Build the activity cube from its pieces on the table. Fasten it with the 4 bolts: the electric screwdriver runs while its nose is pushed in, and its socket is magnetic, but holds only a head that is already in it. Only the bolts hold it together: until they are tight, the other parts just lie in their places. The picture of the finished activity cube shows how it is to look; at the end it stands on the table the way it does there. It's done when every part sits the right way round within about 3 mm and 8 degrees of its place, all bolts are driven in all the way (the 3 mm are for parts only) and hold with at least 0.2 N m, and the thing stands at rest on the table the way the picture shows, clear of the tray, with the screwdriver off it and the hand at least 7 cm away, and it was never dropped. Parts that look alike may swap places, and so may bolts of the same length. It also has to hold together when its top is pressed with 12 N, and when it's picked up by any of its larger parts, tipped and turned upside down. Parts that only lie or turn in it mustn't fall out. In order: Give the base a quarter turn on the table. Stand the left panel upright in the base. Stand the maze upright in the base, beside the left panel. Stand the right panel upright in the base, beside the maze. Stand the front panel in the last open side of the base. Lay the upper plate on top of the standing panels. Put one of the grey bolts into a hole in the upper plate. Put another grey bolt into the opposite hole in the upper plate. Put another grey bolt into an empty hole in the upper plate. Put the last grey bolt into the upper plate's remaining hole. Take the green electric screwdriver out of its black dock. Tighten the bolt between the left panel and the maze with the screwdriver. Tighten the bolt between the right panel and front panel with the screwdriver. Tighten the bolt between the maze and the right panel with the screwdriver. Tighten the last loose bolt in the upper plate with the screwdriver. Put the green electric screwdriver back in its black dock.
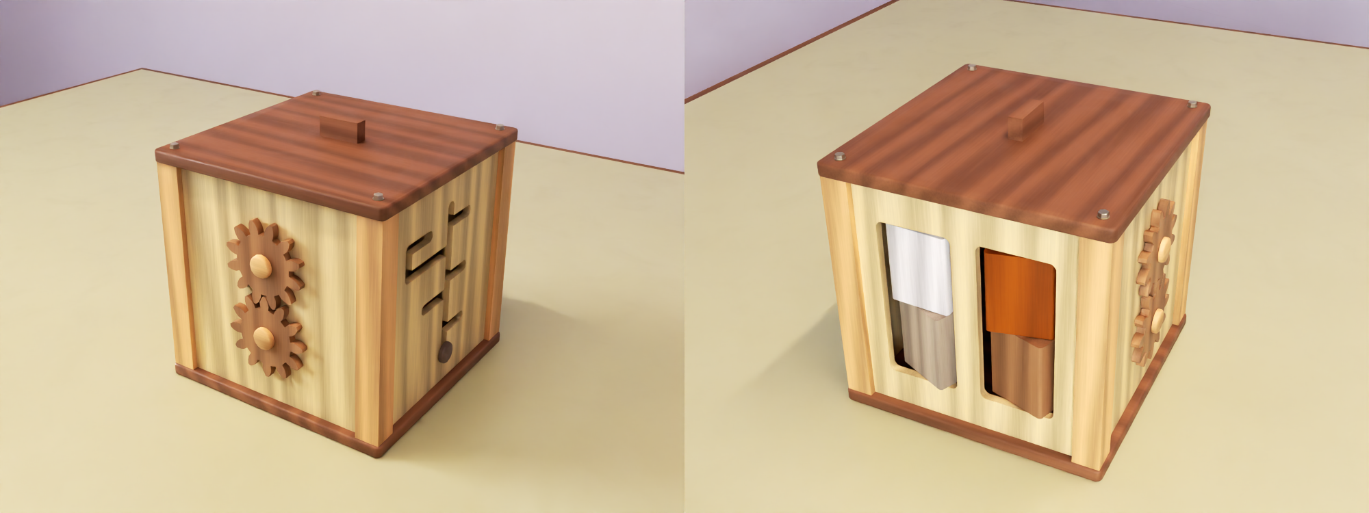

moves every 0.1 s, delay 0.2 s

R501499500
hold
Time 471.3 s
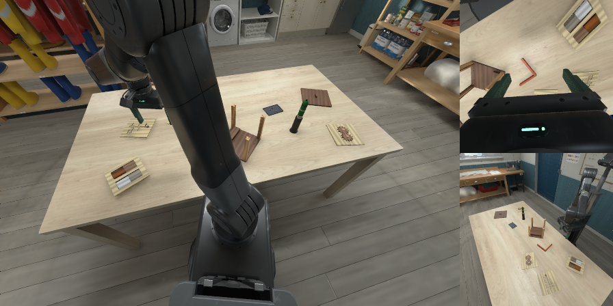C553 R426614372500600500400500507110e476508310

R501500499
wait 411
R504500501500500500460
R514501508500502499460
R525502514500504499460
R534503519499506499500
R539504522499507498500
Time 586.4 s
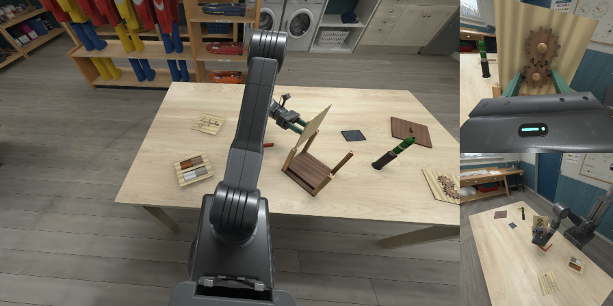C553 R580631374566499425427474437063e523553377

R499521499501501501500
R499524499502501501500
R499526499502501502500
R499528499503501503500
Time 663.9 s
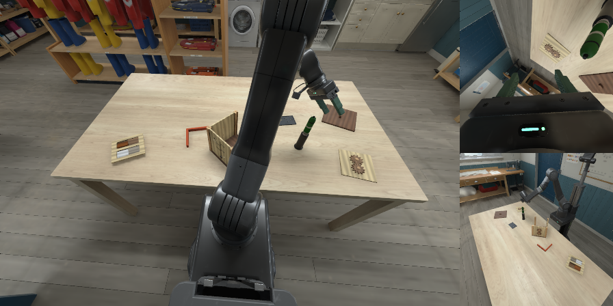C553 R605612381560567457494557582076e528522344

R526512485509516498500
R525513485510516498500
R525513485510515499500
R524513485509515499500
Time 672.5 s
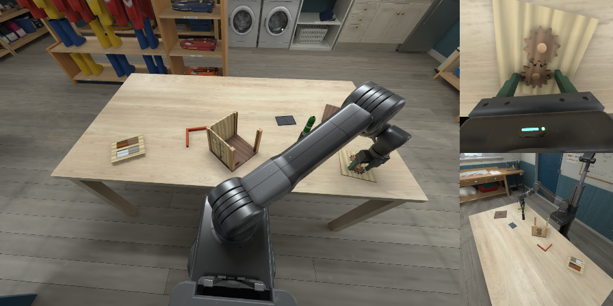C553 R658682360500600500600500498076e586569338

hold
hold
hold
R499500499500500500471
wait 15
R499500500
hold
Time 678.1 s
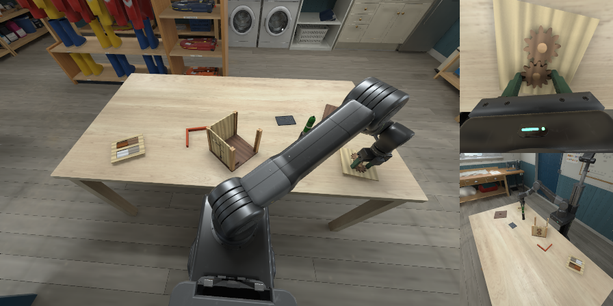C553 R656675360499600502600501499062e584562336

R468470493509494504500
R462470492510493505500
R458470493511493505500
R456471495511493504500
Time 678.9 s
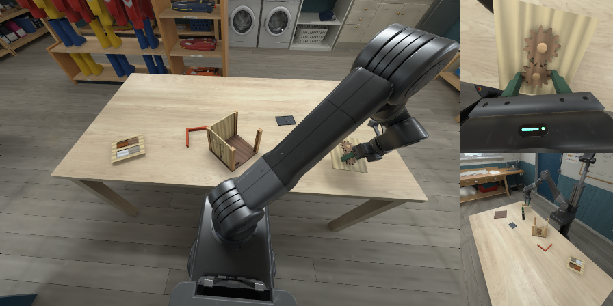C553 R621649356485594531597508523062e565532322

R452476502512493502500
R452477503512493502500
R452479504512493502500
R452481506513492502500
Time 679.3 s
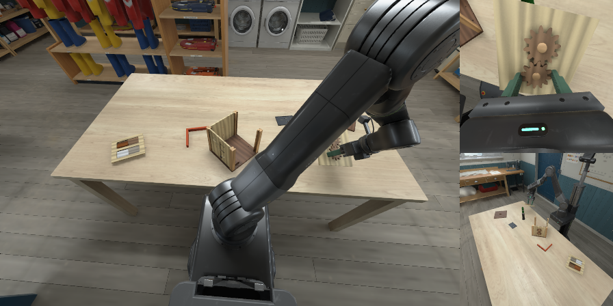C553 R603640357479587544594506533062e553520315

R451481507513492501500
R450482508513493501500
R450483510513493501500
R450484511512493500500
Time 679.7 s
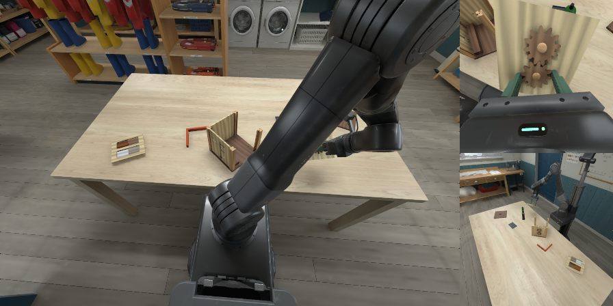C553 R579631360472576559589499545062e541513310

R450485512512492500500
R450486513513492500500
R451487513513492501500
R450489513512491501500
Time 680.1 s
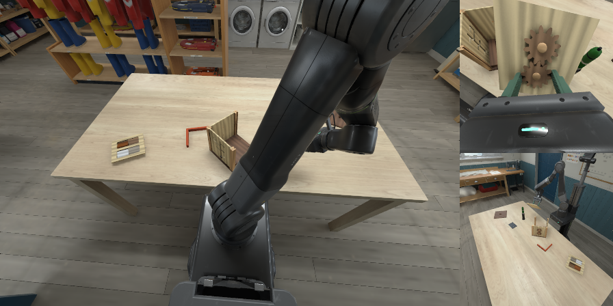C553 R560626365466566567585490552062e530509307

R450491514511491501500
R449494515511491501500
R450497516510490502500
R452500516508489503500
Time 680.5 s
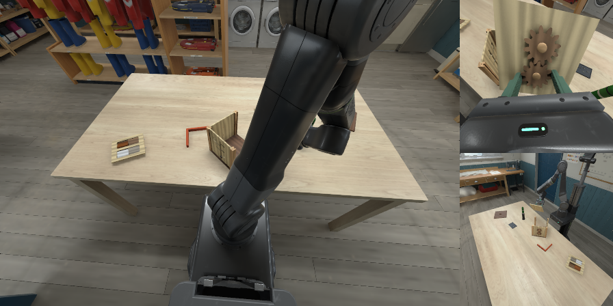C553 R538622371457554572577481561062e525507307

R456502515506489503500
R461504513505490503500
R471504509504492502500
R485502504
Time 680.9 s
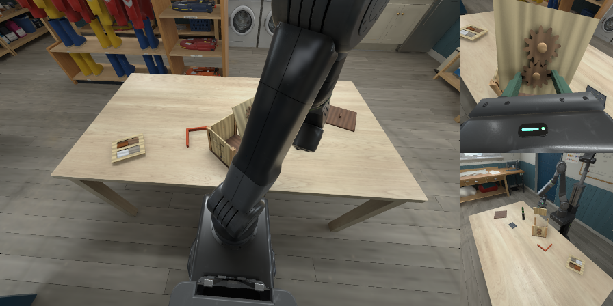C553 R519623378444545569568477570062e525509314

hold
hold
hold
hold
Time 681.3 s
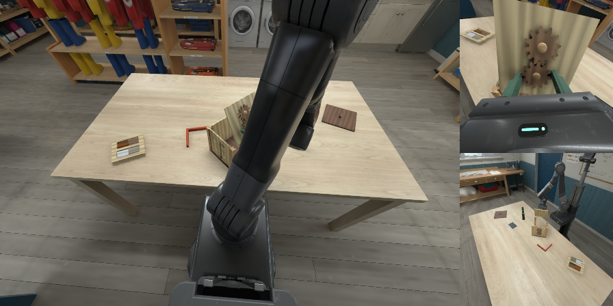C553 R515624379441543568566476572062e525510316

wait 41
R498500499500500501500
R497501498499500502500
R496502497
R495503496499499501500
R496503497499499501500
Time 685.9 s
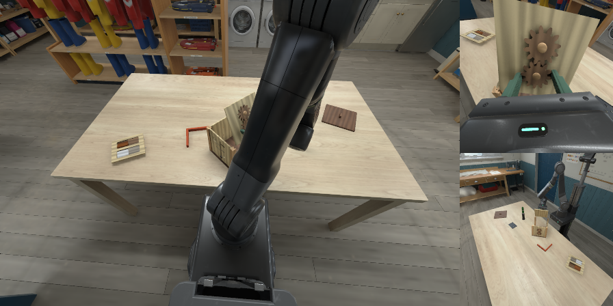C553 R514624378440543568566478572062e526510317

R498503498499500501500
R499503499
R499503500
R499503500500499500500
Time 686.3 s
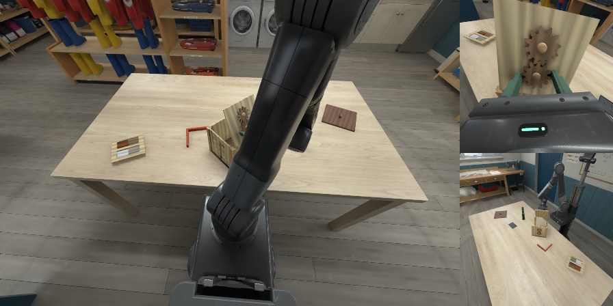C553 R514626377439543567566480573062e527511318

R499502499
R500501500
hold
R501500501
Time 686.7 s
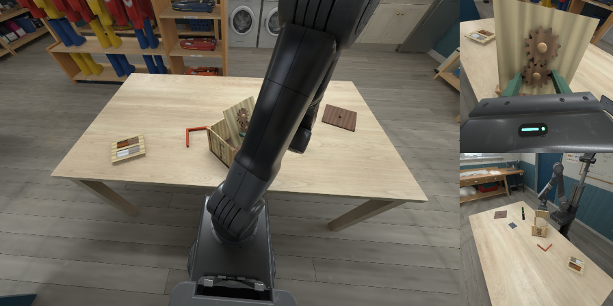C553 R513627377439543566565480573062e528511320

R501500501
R501501501500500499500
R500501500501500498500
R499502500502501498500
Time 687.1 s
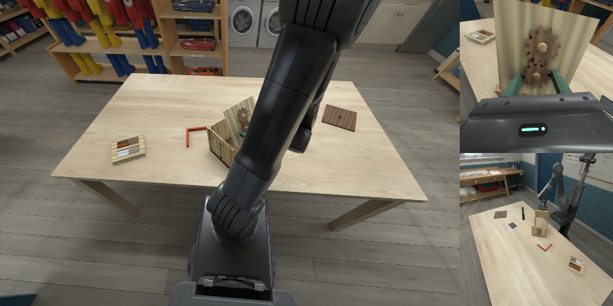C553 R514627378439543566565480573062e528511320

hold
R499501500501501499500
hold
hold
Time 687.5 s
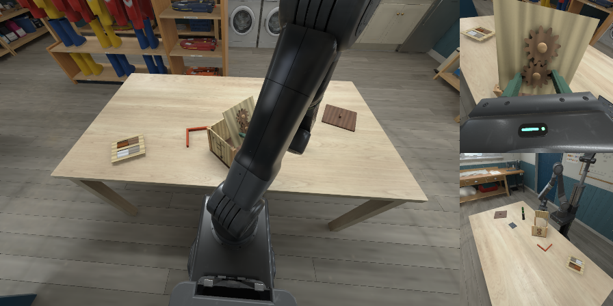C553 R514628378440543567565477572062e529512320

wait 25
R499500500501500500500
R500500499502500502500
R500499499504500504500
R501499498507500505500
R501499498508500507500
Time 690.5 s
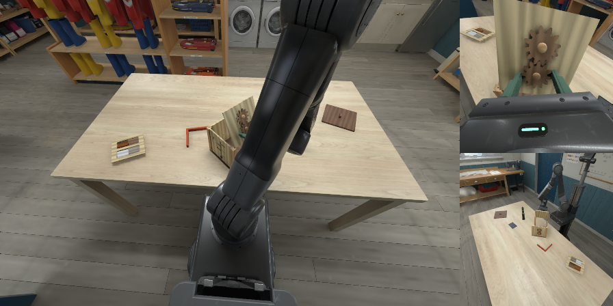C553 R514628377439540569566476572062e531513321

R501499498508500507500
R501499498508500506500
R502499498508500507500
R502499497509500508500
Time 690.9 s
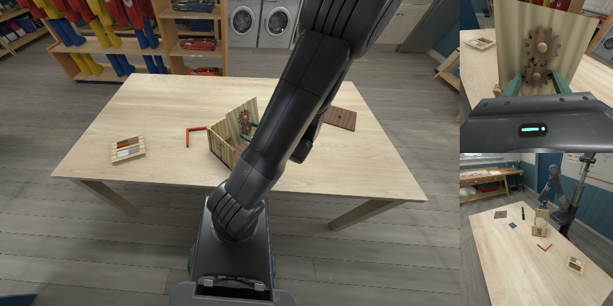C553 R515627376436528572568475569062e541518326

R502500497509500508500
R502500497509500508500
R502501497509500507500
R501502497507500506500
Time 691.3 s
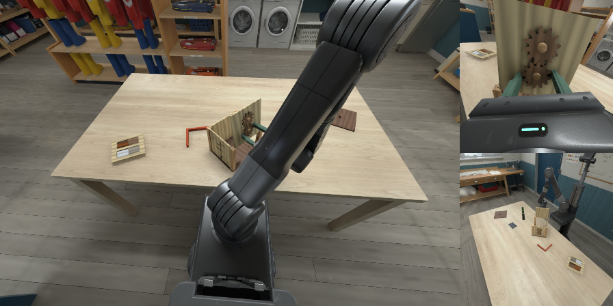C553 R516627375434511574570474566062e554527331

R501502498504500504500
R500501499502500502500
hold
hold
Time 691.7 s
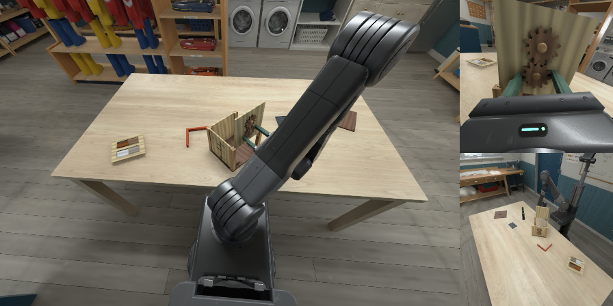C553 R517628373433500575572474564062e561534335

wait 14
R499500499501500500508
R499502499
R499505500
R500509500
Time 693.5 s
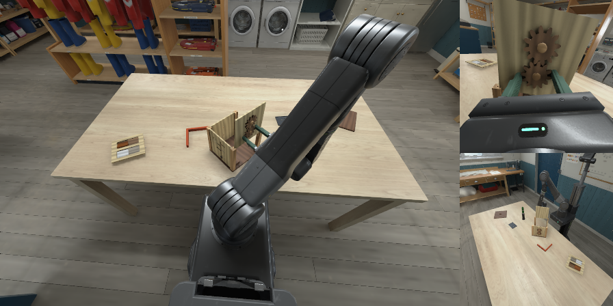C553 R517628373434499575572474564062e562535335

R500513500
R500517500499500499500
R500520500
R500523500499501499500
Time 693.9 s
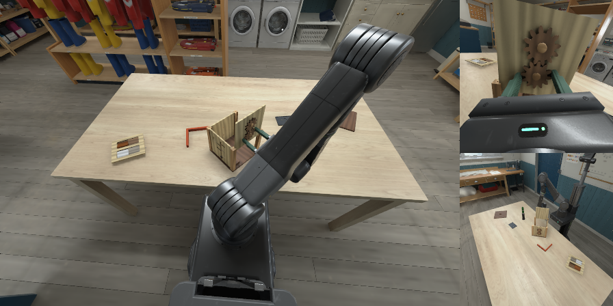C553 R517633373433499575572474564063e566541339

R500526501499501498500
R500528501498501497500
R500529500496502496500
R500529500495503495500
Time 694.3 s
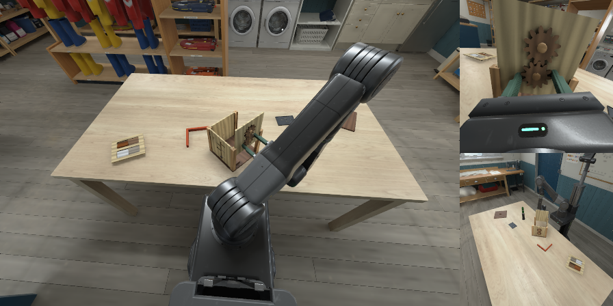C553 R517644373434501575572474564063e573552344

R500528500494503495500
R500527500494503495500
R500525500494503495500
R500521500495502495500
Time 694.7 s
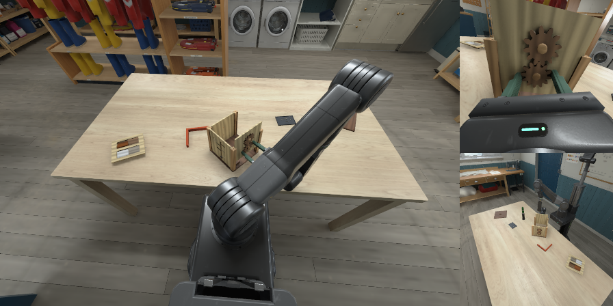C553 R518657373436511576572474564063e577561346

R499516500496502496500
R499512500
R499509500499501499500
R499506500
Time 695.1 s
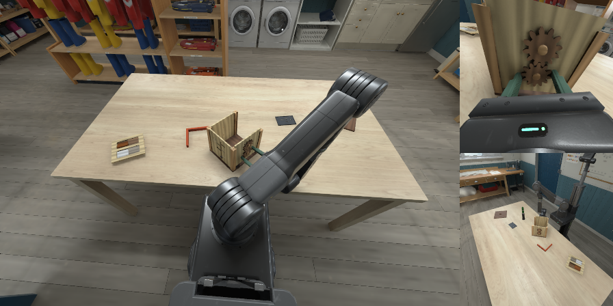C553 R518665373439519577572474564063e579566348

R499504500
hold
R499501500
hold
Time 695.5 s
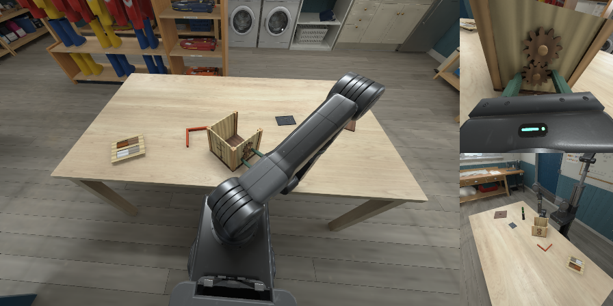C553 R518668373439520577572474564063e580568348

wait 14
R499501500499500499514
R499501500499500499509
hold
hold
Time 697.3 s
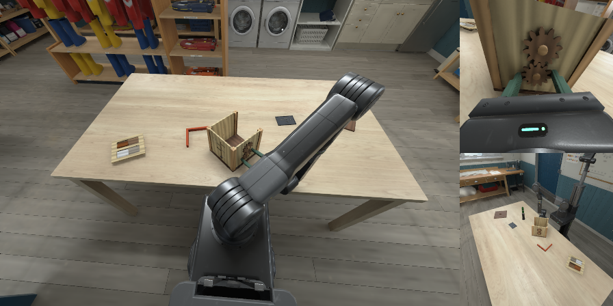C553 R518668373439520577572474564077e579568348

R499500500
hold
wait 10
R501498497
R504496493500501500500
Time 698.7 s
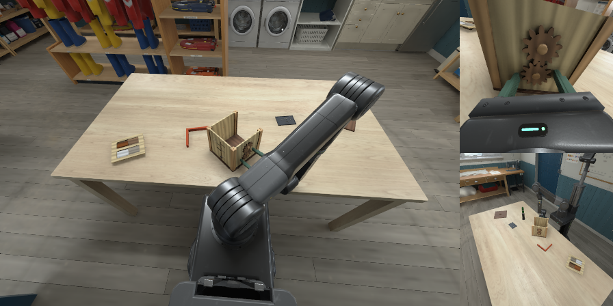C553 R518668373439521576572474564072e579568348

R506491491498502498500
R506486490496502496500
R505480489494502494500
R505475490491503492500
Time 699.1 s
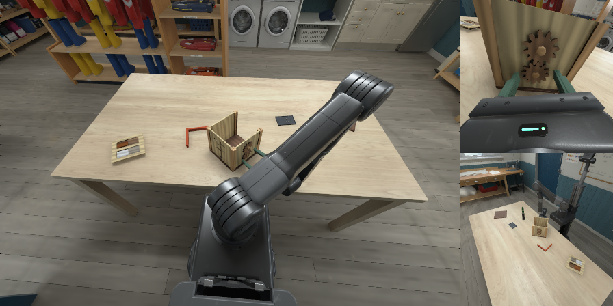C553 R520665370441525577573474564072e579561342

R504471490490503491500
R504471490490503491500
R504474492491503492500
R503478494493503493500
